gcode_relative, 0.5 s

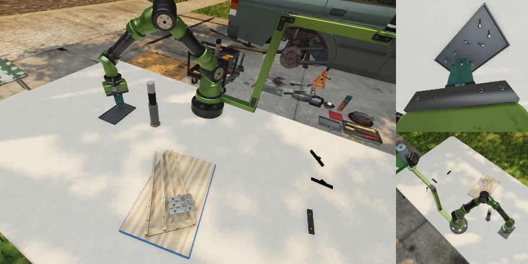R 250 -352 30, 0 0 -100, 86 -51 0, 6. Camera 721 275 562, -66 -29 -69, -47 88 8

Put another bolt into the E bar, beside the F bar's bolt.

G91 G1 X25.3 Y33.4 Z59.3 A0.0 B0.3 C2.9 S0.0
